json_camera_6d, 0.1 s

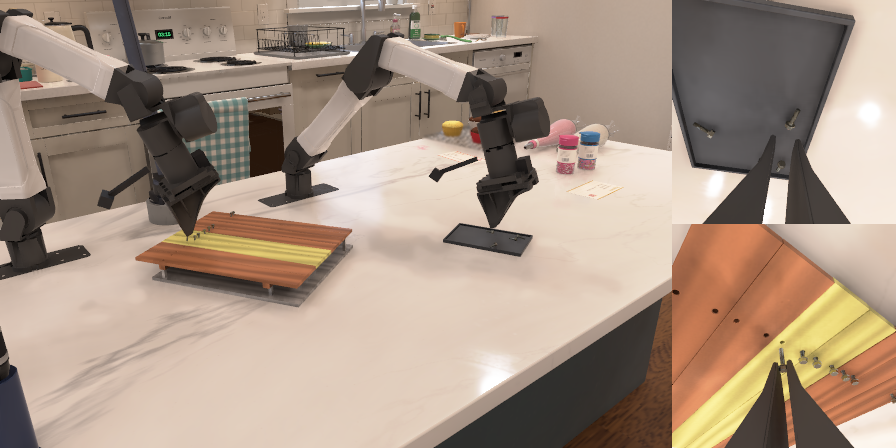R -268 9 1024, 36 79 50, -46 -31 83, 6. L 308 -6 1119, 29 94 19, 55 -32 77, 13. Camera 1209, -3 -93 -37
{"right": {"position": [-0.268, 0.009, 1.024], "rotation": [-0.811, 0.527, -0.252, -0.461, -0.312, 0.831], "gripper": 0.006}, "left": {"position": [0.308, -0.006, 1.119], "rotation": [-0.786, 0.116, 0.607, 0.548, -0.323, 0.772], "gripper": 0.013}}

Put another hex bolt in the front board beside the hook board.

{"right": {"position": [-0.269, 0.012, 1.026], "rotation": [-0.805, 0.542, -0.243, -0.459, -0.308, 0.833], "gripper": 0.000}, "left": {"position": [0.309, -0.003, 1.122], "rotation": [-0.778, 0.111, 0.618, 0.562, -0.316, 0.764], "gripper": 0.013}}
